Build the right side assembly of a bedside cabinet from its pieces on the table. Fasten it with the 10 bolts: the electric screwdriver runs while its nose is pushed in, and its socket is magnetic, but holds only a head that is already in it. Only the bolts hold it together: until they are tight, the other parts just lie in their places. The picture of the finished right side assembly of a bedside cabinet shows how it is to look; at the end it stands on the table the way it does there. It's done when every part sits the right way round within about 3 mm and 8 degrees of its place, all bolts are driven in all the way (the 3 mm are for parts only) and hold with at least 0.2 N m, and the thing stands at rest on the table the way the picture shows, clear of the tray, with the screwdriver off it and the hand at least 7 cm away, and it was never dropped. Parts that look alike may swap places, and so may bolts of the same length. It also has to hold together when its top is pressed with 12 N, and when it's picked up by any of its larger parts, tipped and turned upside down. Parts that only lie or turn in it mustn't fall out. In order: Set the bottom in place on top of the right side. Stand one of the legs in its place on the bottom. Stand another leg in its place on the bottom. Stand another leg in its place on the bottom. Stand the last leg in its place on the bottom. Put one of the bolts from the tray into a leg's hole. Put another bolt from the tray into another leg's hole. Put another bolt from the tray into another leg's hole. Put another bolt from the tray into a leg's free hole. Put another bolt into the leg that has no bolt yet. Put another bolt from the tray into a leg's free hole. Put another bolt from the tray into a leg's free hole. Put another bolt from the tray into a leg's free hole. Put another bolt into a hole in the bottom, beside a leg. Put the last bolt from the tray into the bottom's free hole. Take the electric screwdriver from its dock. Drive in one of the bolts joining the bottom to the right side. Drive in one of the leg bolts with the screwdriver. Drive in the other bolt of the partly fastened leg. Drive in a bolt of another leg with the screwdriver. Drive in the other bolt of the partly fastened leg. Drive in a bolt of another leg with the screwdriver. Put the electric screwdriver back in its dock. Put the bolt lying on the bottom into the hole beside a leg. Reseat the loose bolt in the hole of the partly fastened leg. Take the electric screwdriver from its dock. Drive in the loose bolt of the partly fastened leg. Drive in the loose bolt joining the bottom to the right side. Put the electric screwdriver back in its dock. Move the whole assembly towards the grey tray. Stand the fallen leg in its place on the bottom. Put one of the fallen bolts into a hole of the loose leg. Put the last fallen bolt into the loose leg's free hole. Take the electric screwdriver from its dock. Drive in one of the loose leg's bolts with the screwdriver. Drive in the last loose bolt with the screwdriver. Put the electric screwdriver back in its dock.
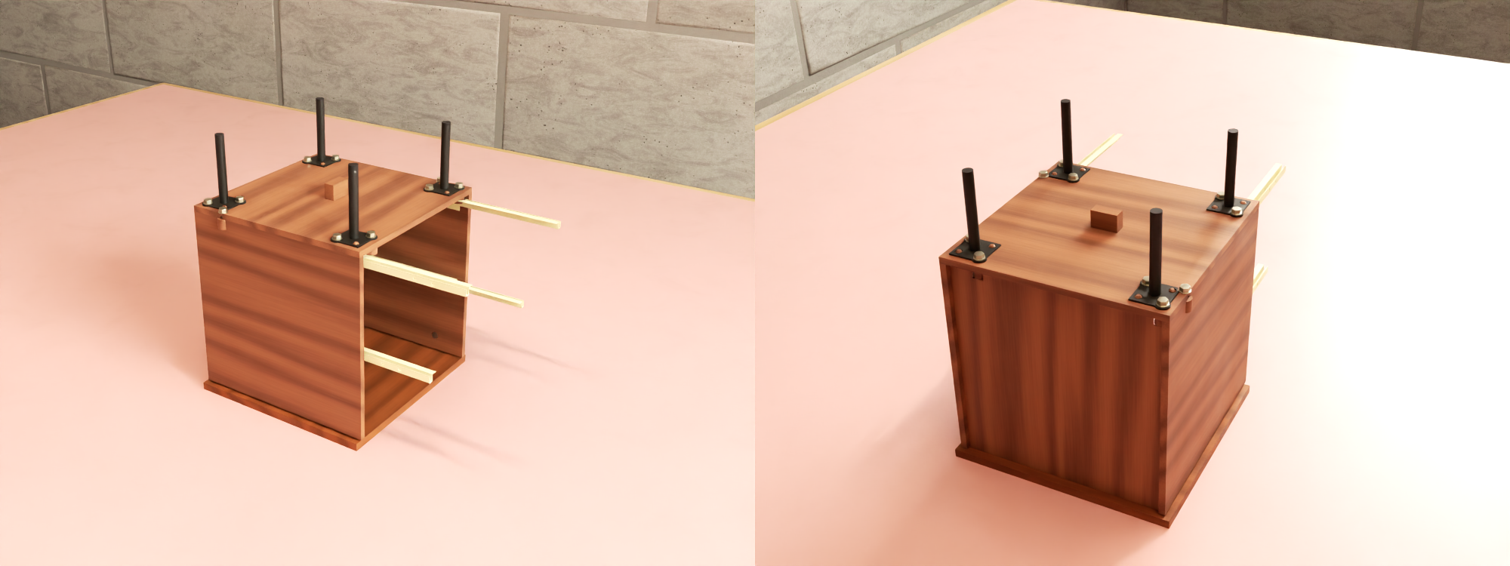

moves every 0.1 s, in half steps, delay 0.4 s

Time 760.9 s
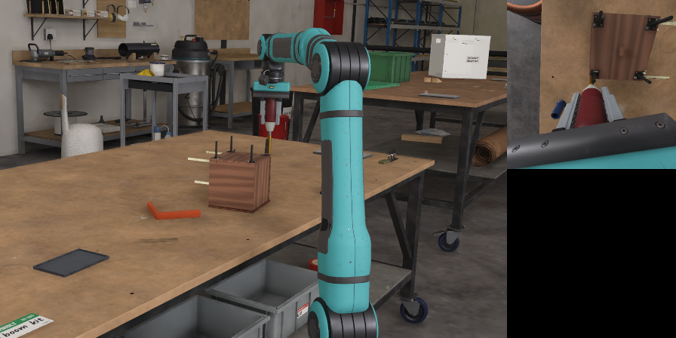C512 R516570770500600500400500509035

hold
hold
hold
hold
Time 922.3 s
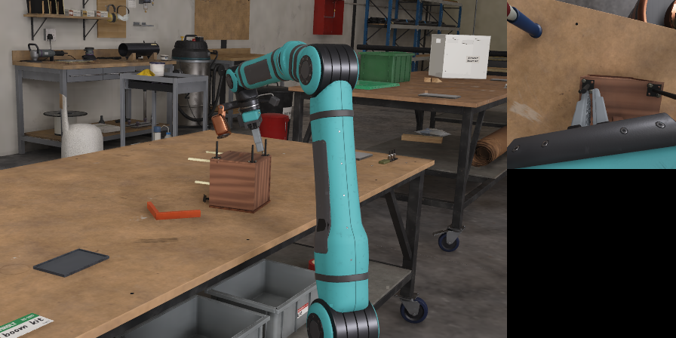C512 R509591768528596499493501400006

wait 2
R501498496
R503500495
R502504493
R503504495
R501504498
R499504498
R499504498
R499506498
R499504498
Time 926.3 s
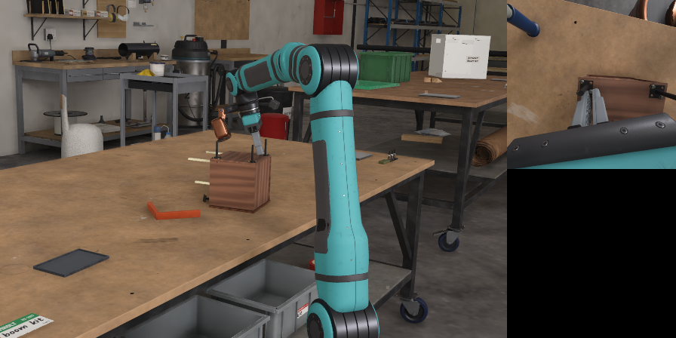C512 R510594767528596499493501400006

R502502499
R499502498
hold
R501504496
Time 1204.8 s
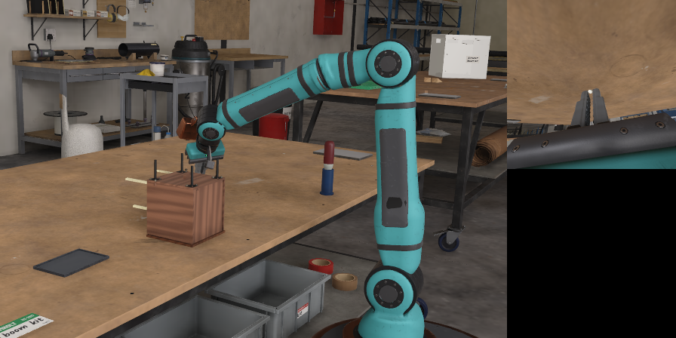C512 R461609766483580557410511457007

R486398419464480466500
R484410409461478465500
R481428393460476465500
R478454382457474464500
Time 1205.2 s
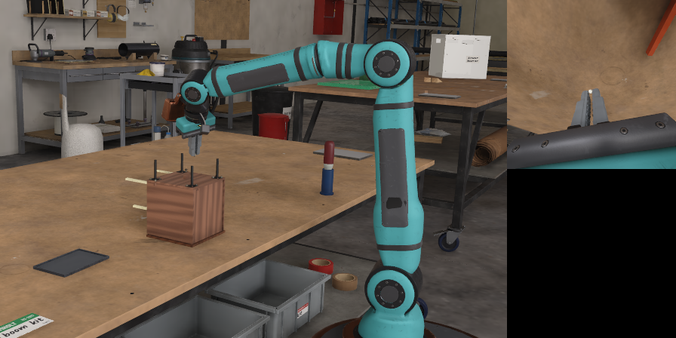C512 R458591753496592539420520444006

R478476373456476466500
R477502371454476469500
R478520373455478473500
R479536377458480476500
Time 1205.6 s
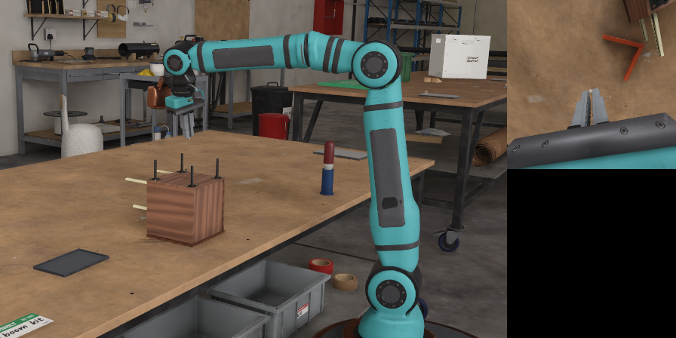C512 R455576736511598519433521429006

R484546388463484479500
R497556412473488485500
R511562441483494490500
R518560468491498496500
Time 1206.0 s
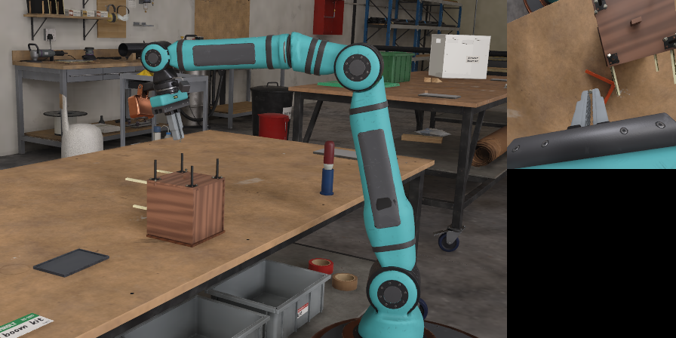C512 R450576714526596496448510415006

R519548485
R511528495
R506512500
hold
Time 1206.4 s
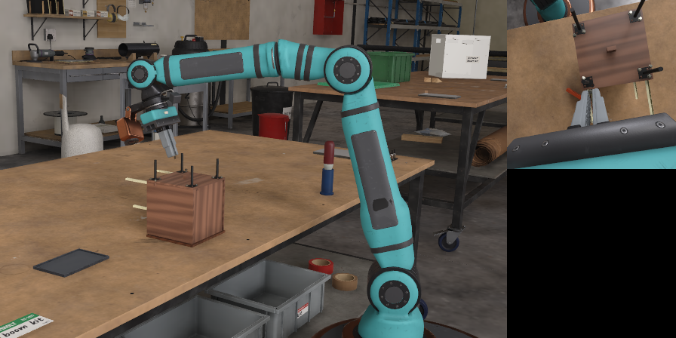C512 R449586700536592483455501411006

hold
hold
hold
hold
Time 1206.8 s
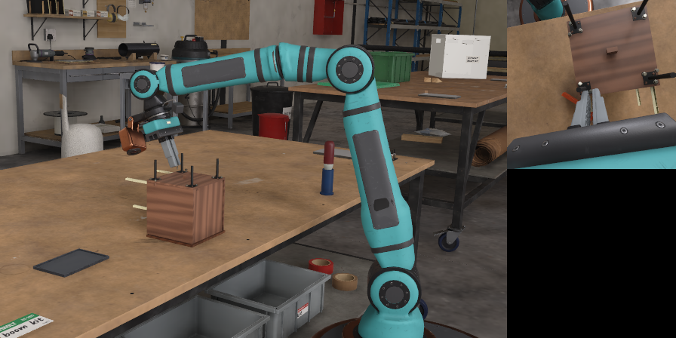C512 R451591698535592482455500411006

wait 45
R502500501
R503504503498500501500
R504506505
hold
hold
hold
hold
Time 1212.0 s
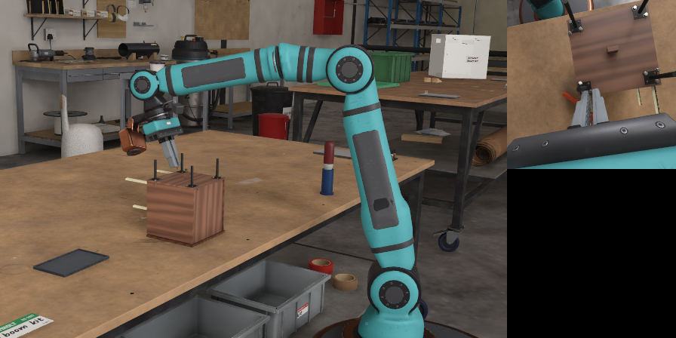C512 R451592699535592482455500411006

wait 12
R502500499
hold
R502502499
R502502501
R502502501
R502502501
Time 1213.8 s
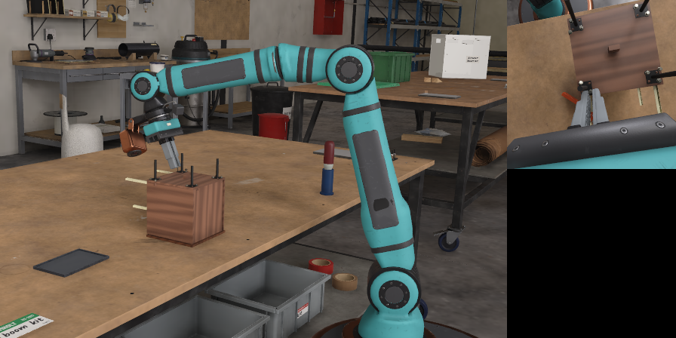C512 R451593699535592481455499411006

R501504502
R500504500
R502502499
R502504499
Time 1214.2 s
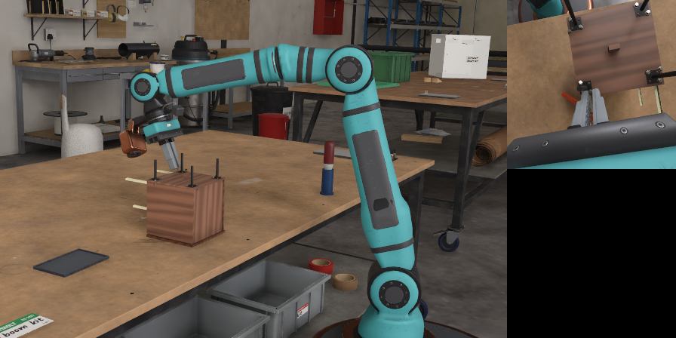C512 R451593699535592481455499411006

R502504499
R502504499
R502498499
hold
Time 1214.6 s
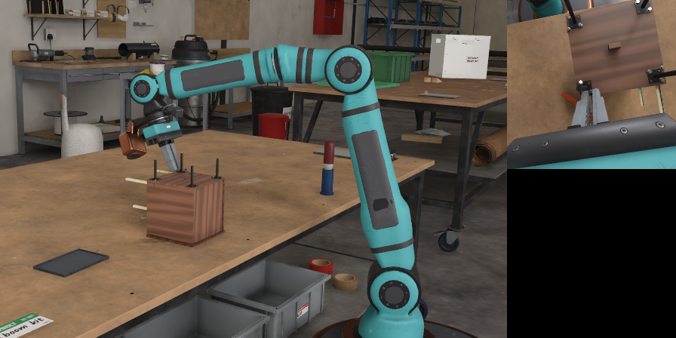C512 R451594699536592482455500411006

hold
hold
hold
hold
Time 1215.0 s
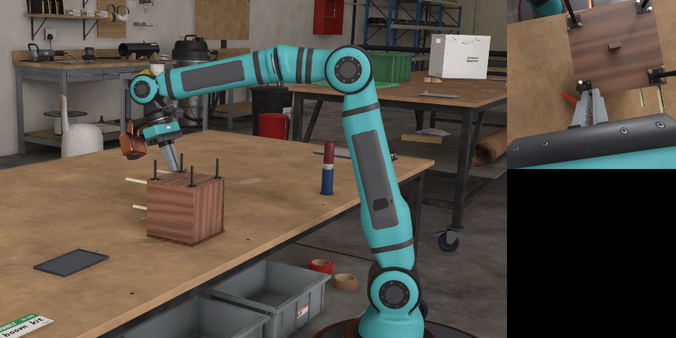C512 R451595699536592481455500411006

hold
hold
hold
hold
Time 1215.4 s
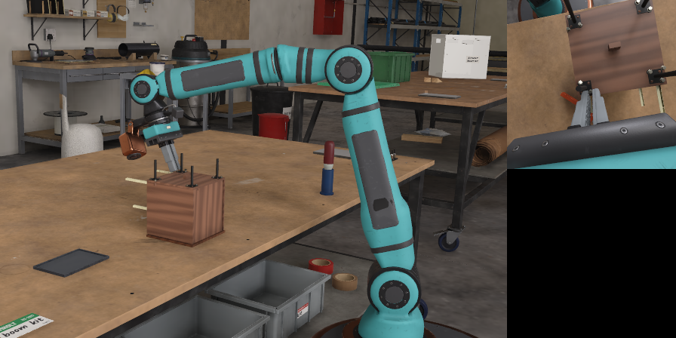C512 R451595699535592482455500411006

hold
hold
hold
hold
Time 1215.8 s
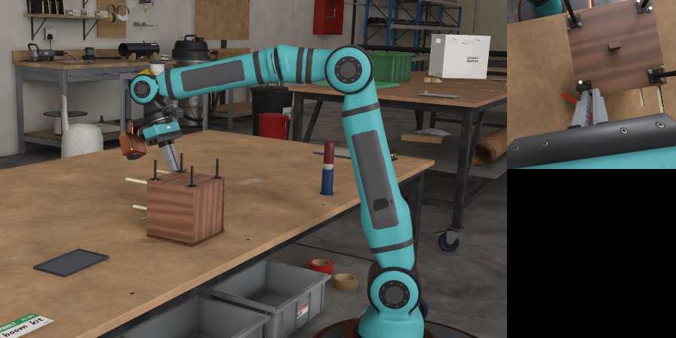C512 R451595699535592482455500411006

hold
hold
hold
hold
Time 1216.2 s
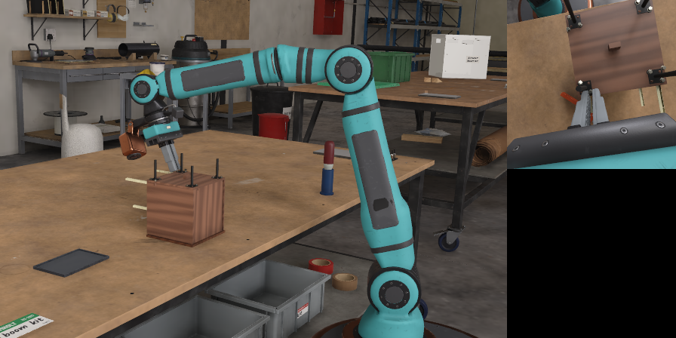C512 R451595699535592482455500411006

hold
hold
hold
hold
hold
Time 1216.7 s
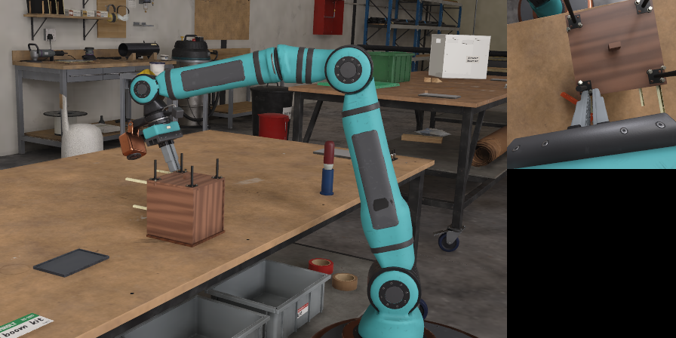C512 R451595699535592482455500411006

hold
hold
hold
hold
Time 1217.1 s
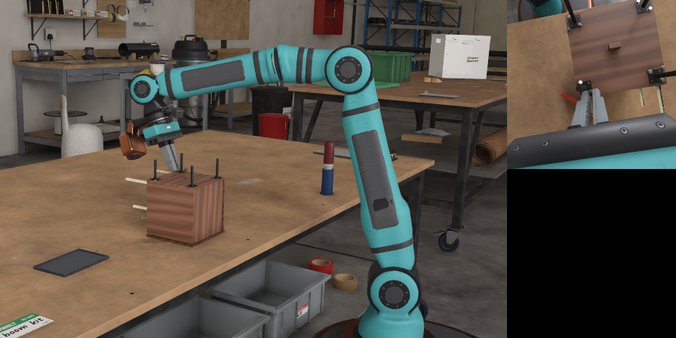C512 R451595699535592482455500411006

hold
hold
hold
hold
hold
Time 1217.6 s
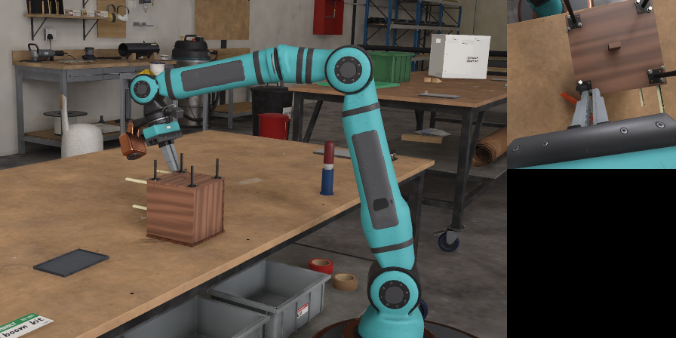C512 R451595699535592482455500411006

hold
hold
hold
hold
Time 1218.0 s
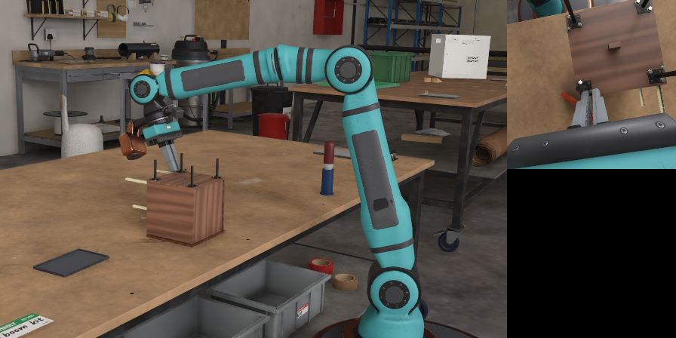C512 R451595699535592482455500411006

hold
hold
hold
hold
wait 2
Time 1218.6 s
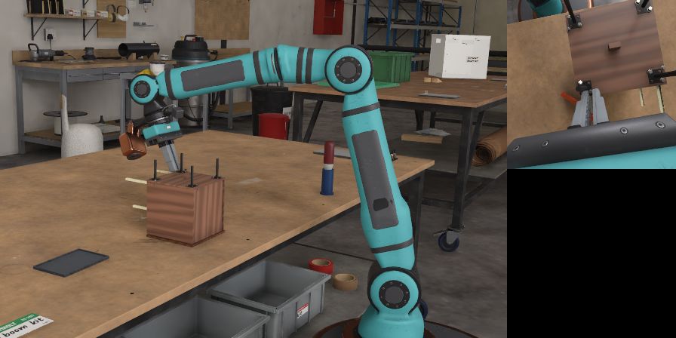C512 R451595699535592482455500411006

hold
hold
hold
hold
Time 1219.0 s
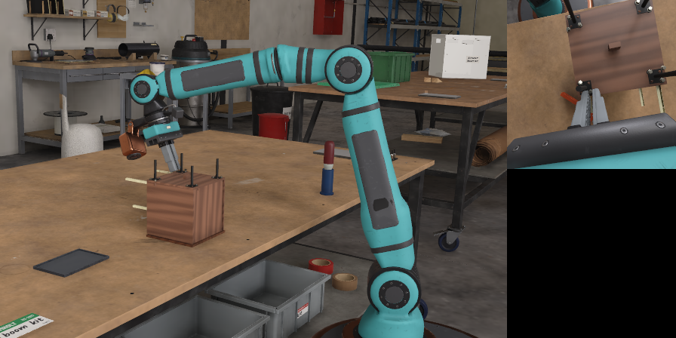C512 R451595699535592482455500411006

hold
hold
hold
hold
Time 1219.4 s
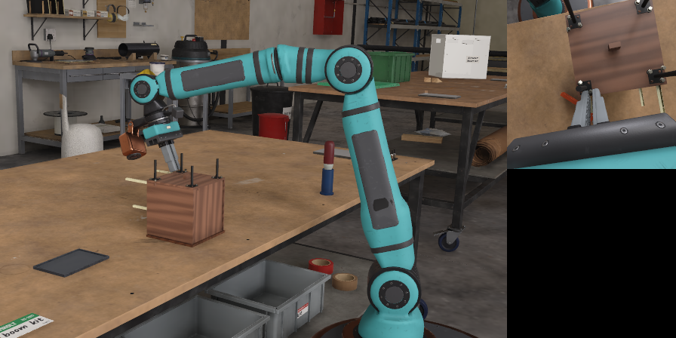C512 R451595699535592482455500411006

hold
hold
R502500501
R502500499
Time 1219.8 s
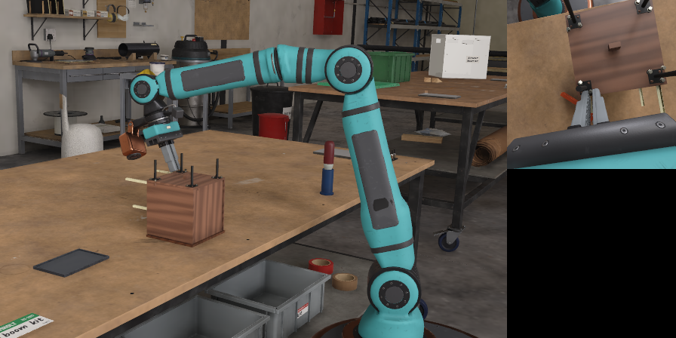C512 R451595699535592482455500411006

hold
hold
R504500499
R502502501
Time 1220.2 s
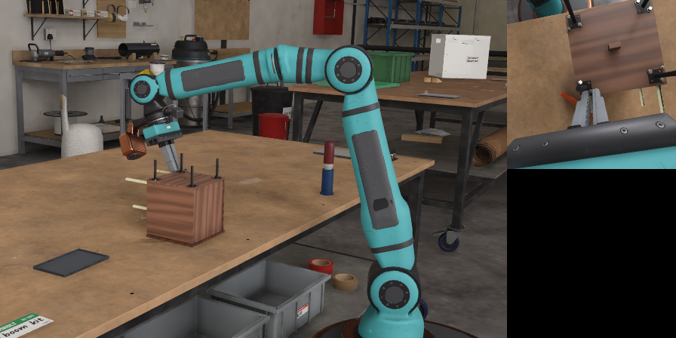C512 R451595699535592482455500411006

hold
hold
R502502501500500500500
R502504499
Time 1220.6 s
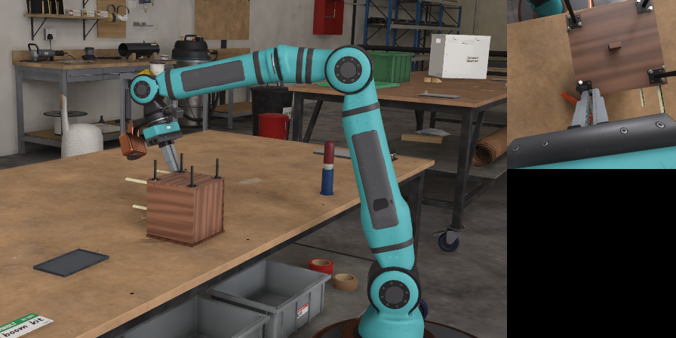C512 R451595699536592482455500411006

hold
hold
hold
R502502499
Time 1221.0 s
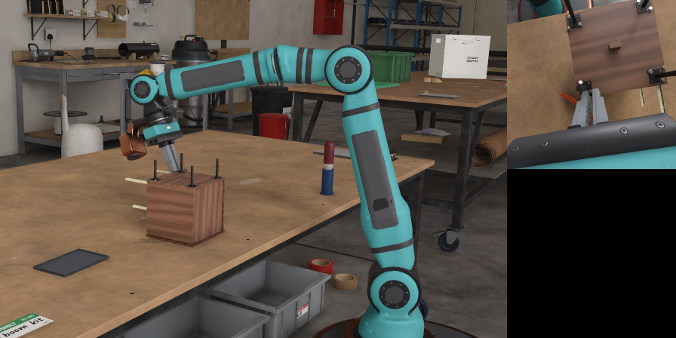C512 R451595699536591481455499411006

hold
hold
hold
hold
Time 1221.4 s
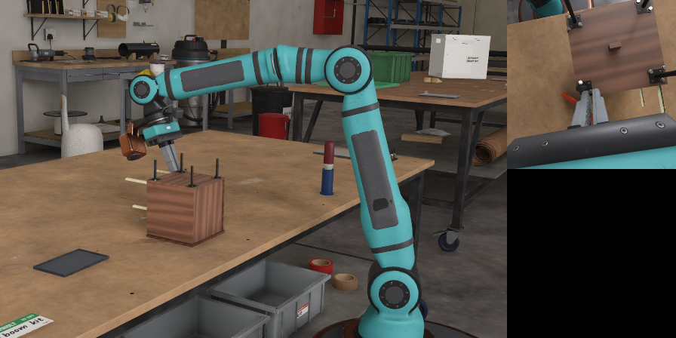C512 R451595699536591481455500411006

hold
hold
hold
hold
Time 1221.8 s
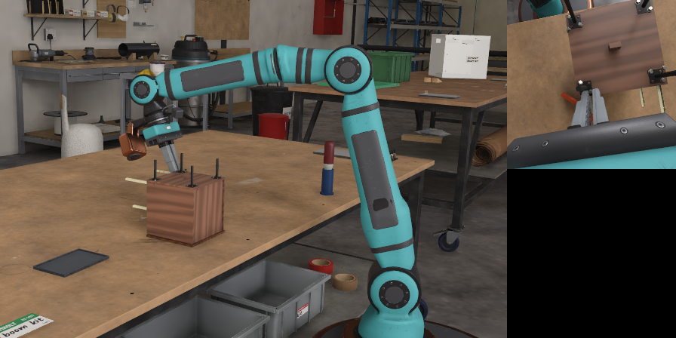C512 R451595699536591481455500411006

hold
hold
hold
hold
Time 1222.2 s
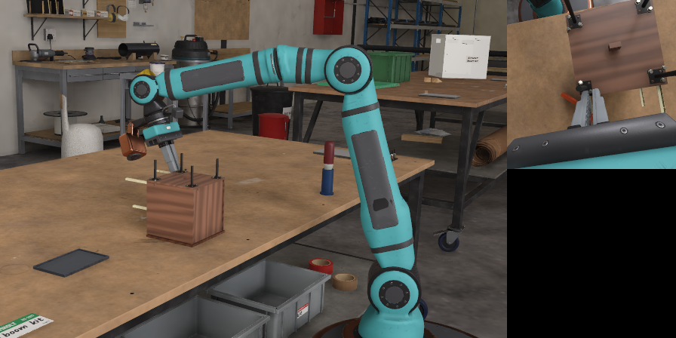C512 R451595699536591481455500411006

hold
hold
hold
hold
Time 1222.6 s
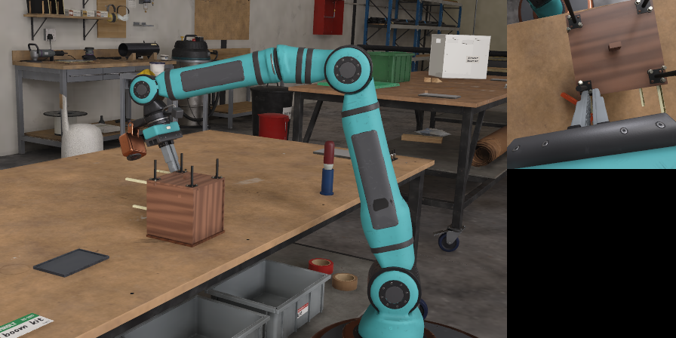C512 R451595699536591481455500411006

hold
hold
hold
hold
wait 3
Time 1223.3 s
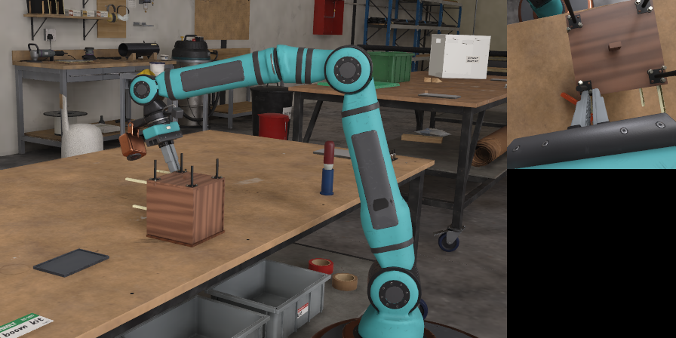C512 R451595699536591481455500411006

hold
hold
hold
hold
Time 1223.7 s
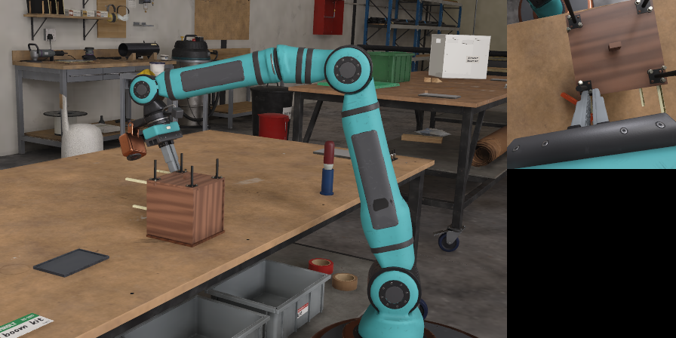C512 R451595699536591481455500411006

hold
hold
hold
hold
